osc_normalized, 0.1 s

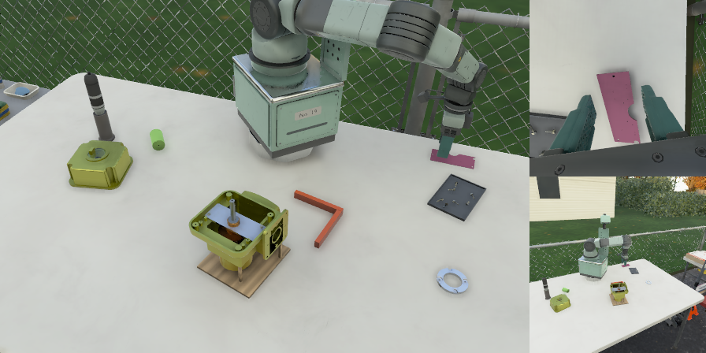R -372 259 40, 0 0 -100, -71 -70 0, 55. Camera 514 995 810, -32 -69 -65, -91 42 0

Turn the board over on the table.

[0.001, 0.000, -0.002, 0.000, 0.000, 0.000, -0.18]
